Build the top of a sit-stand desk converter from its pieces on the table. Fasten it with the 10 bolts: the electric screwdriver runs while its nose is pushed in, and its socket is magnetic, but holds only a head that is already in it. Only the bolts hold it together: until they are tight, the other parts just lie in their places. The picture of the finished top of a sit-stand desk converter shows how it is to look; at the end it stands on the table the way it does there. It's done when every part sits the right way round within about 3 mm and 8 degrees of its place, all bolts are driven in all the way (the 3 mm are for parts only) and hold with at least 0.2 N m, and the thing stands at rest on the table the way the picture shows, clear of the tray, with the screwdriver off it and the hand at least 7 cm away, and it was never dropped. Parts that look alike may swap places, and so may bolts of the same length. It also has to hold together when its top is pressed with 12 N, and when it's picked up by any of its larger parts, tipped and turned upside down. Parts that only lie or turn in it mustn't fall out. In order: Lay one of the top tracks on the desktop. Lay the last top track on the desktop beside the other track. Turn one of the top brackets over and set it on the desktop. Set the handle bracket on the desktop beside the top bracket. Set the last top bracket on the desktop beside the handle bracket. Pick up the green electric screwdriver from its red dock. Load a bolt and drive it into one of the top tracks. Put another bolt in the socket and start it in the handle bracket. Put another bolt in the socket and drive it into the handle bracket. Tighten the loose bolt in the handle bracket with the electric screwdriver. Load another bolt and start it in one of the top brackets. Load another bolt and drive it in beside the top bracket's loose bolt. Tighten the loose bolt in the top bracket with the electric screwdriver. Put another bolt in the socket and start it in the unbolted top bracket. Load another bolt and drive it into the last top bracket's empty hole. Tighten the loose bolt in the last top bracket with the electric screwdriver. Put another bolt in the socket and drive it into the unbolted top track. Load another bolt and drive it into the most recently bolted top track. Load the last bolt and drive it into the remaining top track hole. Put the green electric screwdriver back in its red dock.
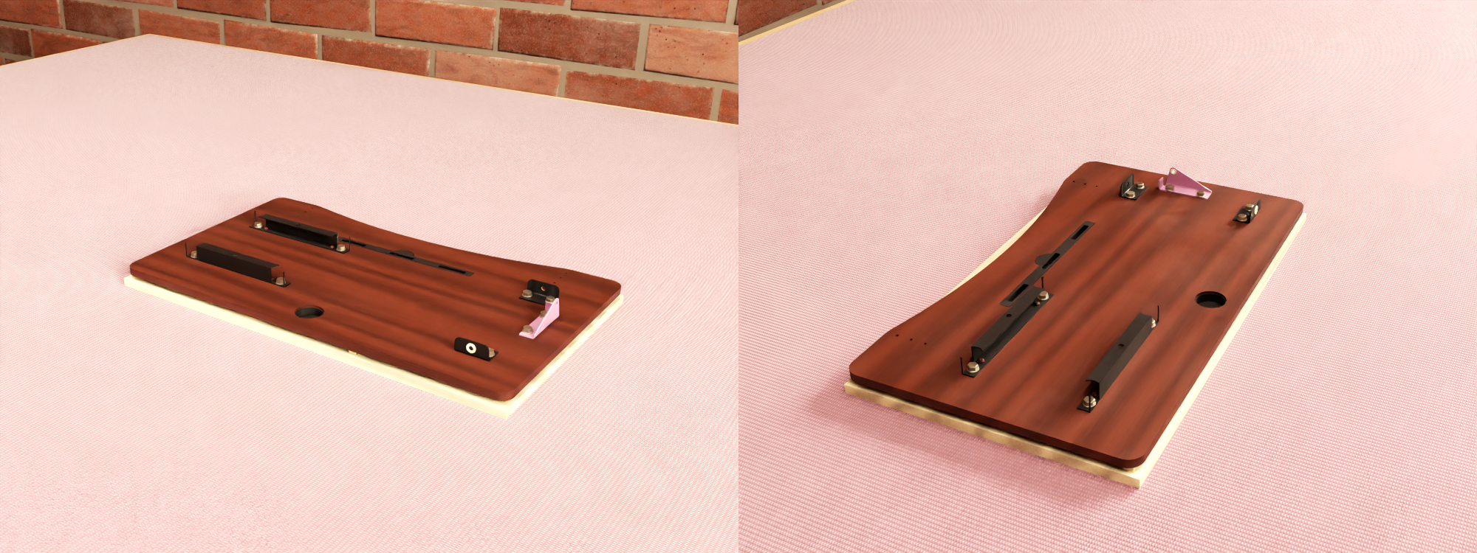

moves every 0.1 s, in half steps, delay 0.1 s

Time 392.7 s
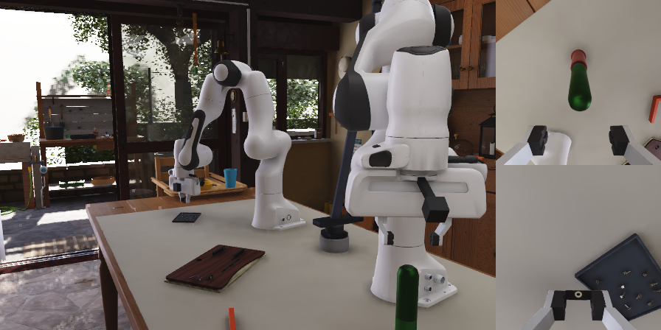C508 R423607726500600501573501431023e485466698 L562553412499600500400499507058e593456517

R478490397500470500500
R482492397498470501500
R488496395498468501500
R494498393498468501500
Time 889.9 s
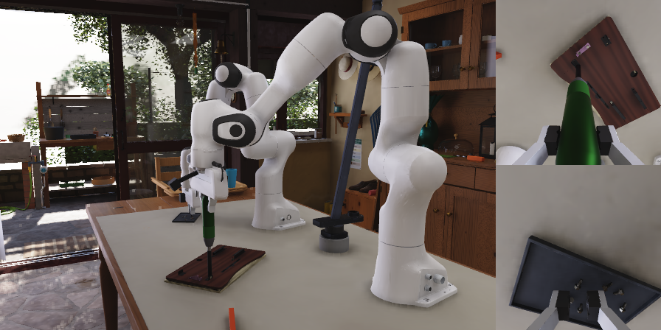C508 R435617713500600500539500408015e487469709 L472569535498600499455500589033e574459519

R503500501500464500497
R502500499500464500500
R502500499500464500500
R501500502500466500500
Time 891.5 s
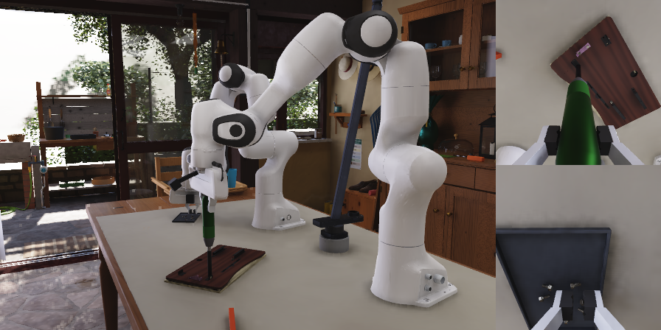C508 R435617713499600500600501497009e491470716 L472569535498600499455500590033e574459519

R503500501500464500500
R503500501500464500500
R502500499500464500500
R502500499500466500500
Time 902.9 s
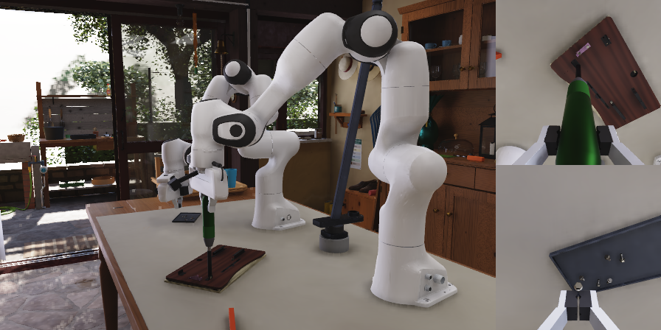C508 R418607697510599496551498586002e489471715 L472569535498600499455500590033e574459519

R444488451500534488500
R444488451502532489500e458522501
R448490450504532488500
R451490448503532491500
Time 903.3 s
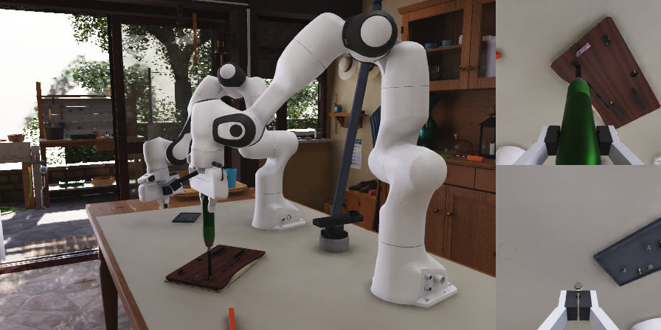C508 R406604687518598494571492570002e480475715 L472569535498600499455500590033e574459519

R458490444503532491500
R465492444504534488500
R474494438506534487500
R483496434506532487500
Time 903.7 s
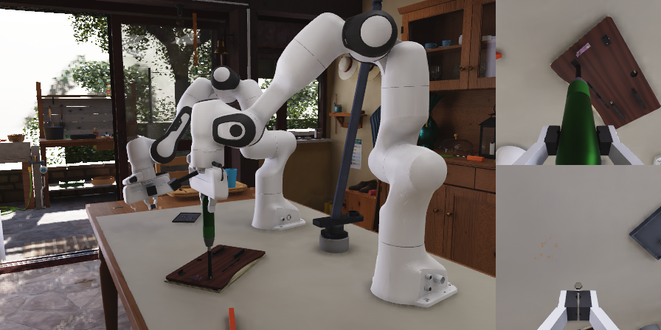C508 R398602675525596491585483549002e472479711 L472569535498600499455500590033e574459519

R491496429507532488500
R498498427507532488500
R503498424506532487500
R507500423507532486500
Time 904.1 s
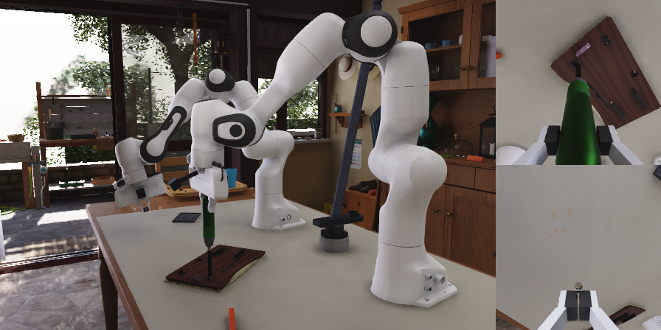C508 R397602660532594489593472526002e466481705 L472569535498600499455500590033e574459519

R505500425510530486500
R505500425510530486500
R506498426509530485500e475518476
R508498425509530485500
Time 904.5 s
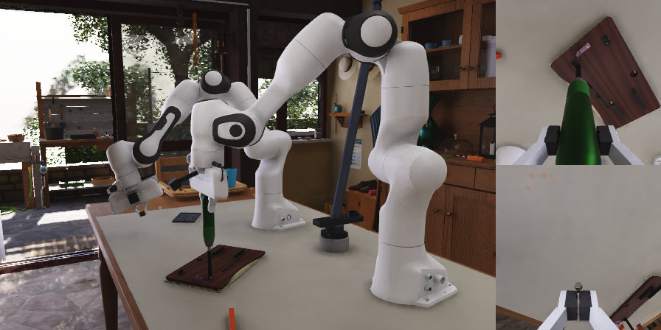C508 R398602643539591487592461501002e461484698 L472569535498600499455500590033e574459519

R508500425510530486500
R505498425510530486500
R505500425512530485500
R504498423512530485500
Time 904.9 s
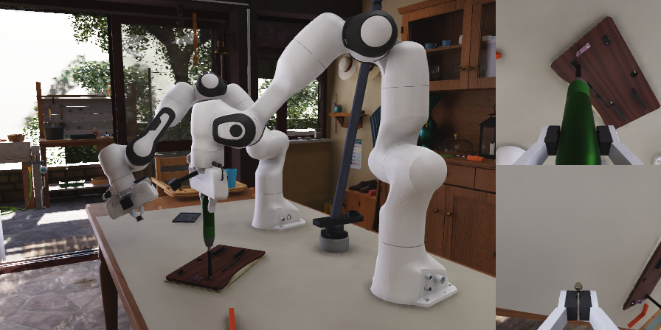C508 R400601627546587484584452476002e456488691 L472569535498600499455500589033e574459519

R506500422513528484500
R505498425513528484500
R509500422513528484500
R507498423514528486500
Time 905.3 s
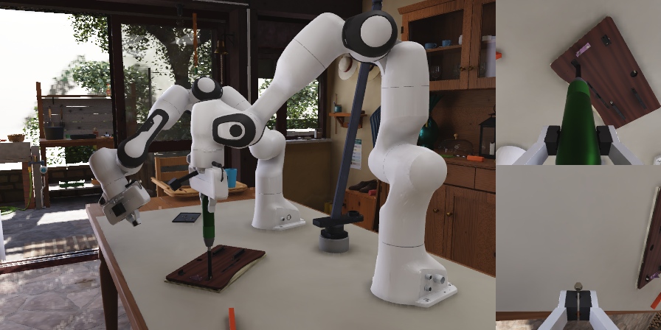C508 R402601611553583482570446453002e451492682 L472569535498600499455500590033e574459519

R509500422516528485500e480530463
R508500425515528483500
R515502428515526483500
R520502432516526485500
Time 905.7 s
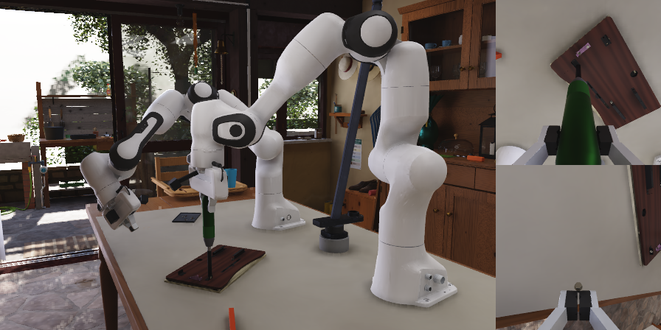C508 R404601594559578480550445433002e448498674 L472569535498600499455500590033e574459519

R527502436518526483500
R532504443517526482500
R540502448517526482500
R548504449518524483500
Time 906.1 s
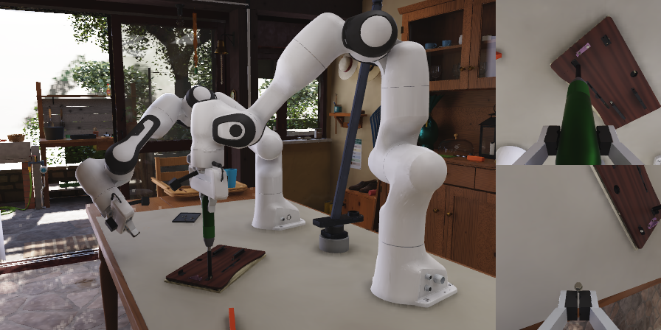C508 R410601581564573477528450418002e447501666 L472569535498600499455500590033e574459519

R556504454520524482500
R562506456520524482500
R565506460520524482500
R566506461520522482500
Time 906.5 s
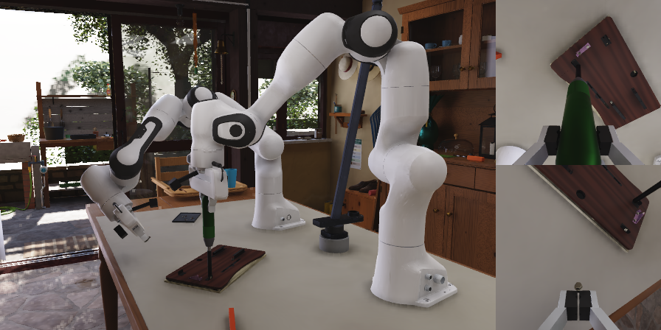C508 R423602571569568476506461408002e449500661 L472569535498600499455500589033e574459519

R564506463521522481500
R566504461521522481500
R565504460521522481500e503504483
R565506460521520481500
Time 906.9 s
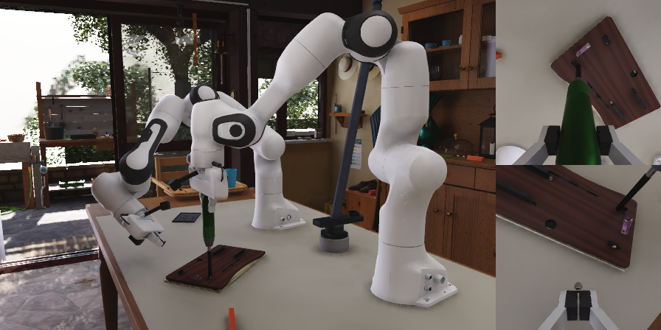C508 R435603563574563474487475404002e450500658 L472569535498600499455500589033e574459519

R566508461523520480500
R567514463520518482500
R561528469513512487500
R551540476509508492500
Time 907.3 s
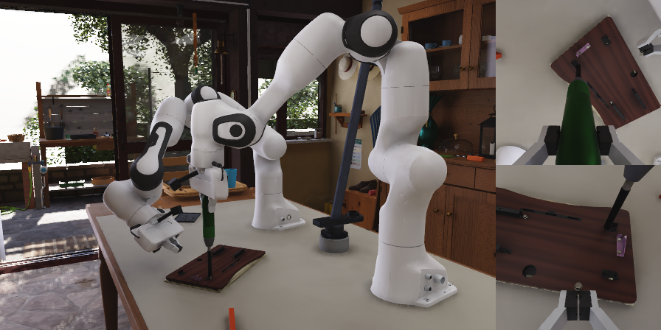C508 R449605555578556472471494405002e451501653 L472569535498600499455500589033e574459519

R538540485
R525534491
R511520495
R503510498
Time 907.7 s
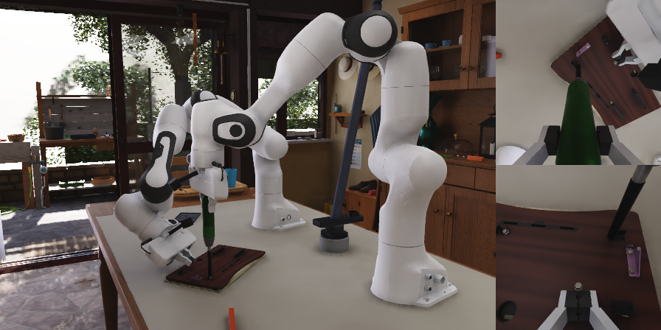C508 R458614551579554472467499406002e450506648 L472569535498600499455500590033e574459519

R497504499
R500506500
R502506499
L500496500
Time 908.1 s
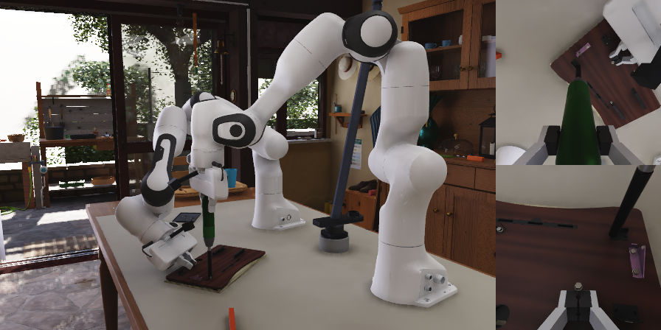C508 R458615551579555472467499406002e450507648 L472569535498600499455500589033e574459519

R501508502 L500490500
L500480500
L500464500
L500450500
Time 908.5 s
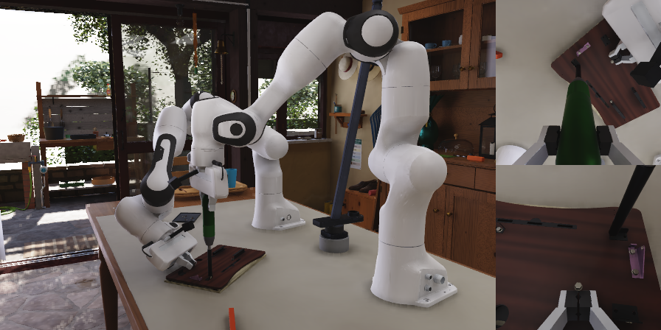C508 R458615551579555472467499406002e450507648 L472568535498600499455500590033e575459519

L501428502
R501502502 L500408500
R501490502 L494396499
R499472498501500497500 L485400488
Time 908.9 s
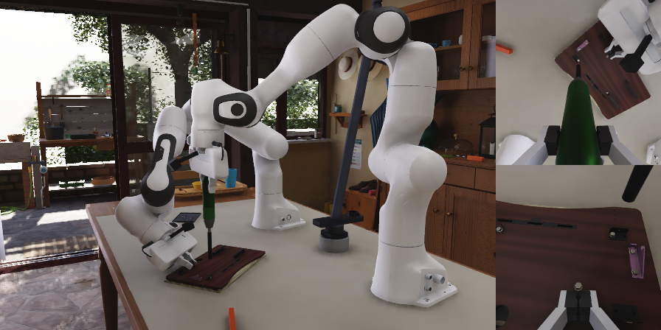C508 R458615551579555472467499406002e450506648 L472551535498600499456500590033e585457521

R490452488499500496500 L469418468
R486444471496500491500 L456440452
R498444442492500481500 L456466455
R515446418491500472500 L466484467
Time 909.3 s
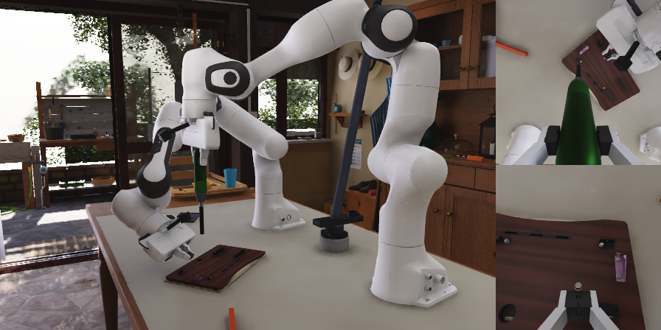C508 R457606548581552471467499406002e451504649 L466536529498600499455500590033e583457520

R523448408490500471500 L481496482
R519450413490500473500
R515460432490500478500e497552473
R511474455493500483500
